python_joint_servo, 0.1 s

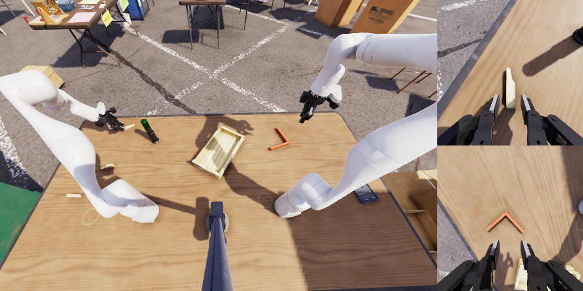R joints -60 22 -60 101 20 69 61, 420 -428 1021, 0 0 -100, -92 39 0, 36. L joints -39 58 6 70 -36 66 126, 578 603 804, 22 -43 -87, -90 -44 0, 36. Camera -90 -2 1573, 54 -2 -84, -3 -100 0
right.servo_j([-1.046, 0.381, -1.054, 1.758, 0.351, 1.212, 1.065])
right.gripper.move(0.036)
left.servo_j([-0.685, 1.018, 0.105, 1.215, -0.636, 1.151, 2.194])
left.gripper.move(0.036)

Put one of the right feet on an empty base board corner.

left.servo_j([-0.694, 1.035, 0.097, 1.212, -0.642, 1.145, 2.208])
